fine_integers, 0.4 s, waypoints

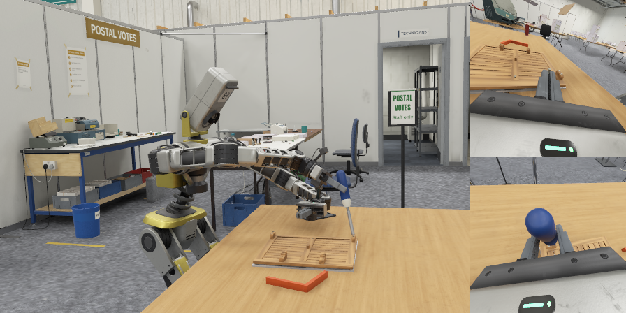R 666 48 194, 87 5 -48, 21 -94 28, 33. L 489 54 81, 0 -100 -4, -100 0 0, 2. Base. Camera 1326 -1593 529, -56 82 -12, 83 56 -4
66601,4799,19437,25491,4965,15163,3279,48855,5361,8146,12367,-12397,11857,241,0,0,0

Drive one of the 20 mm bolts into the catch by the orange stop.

67797,4541,22082,26671,4732,14558,2354,48833,5369,8149,12367,-12400,11860,492,-9,1,0
